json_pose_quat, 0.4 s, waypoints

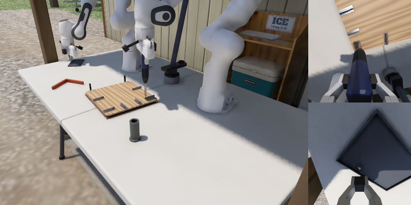R 347 -766 32, 0 1 -100, -8 100 1, 0. L 295 112 232, 0 0 -100, -37 -93 0, 33. Camera 945 967 587, -56 -67 -48, -77 64 0
{"right": {"position": [0.347, -0.766, 0.032], "rotation": [0.000, -0.041, 0.999, 0.006], "gripper": 0.000}, "left": {"position": [0.295, 0.112, 0.232], "rotation": [0.000, -0.982, 0.190, -0.001], "gripper": 0.033}}

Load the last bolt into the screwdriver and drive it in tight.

{"right": {"position": [0.344, -0.767, 0.020], "rotation": [0.001, -0.045, 0.999, 0.004]}, "left": {"position": [0.295, 0.112, 0.222], "rotation": [-0.004, -0.982, 0.190, -0.001], "gripper": 0.000}}
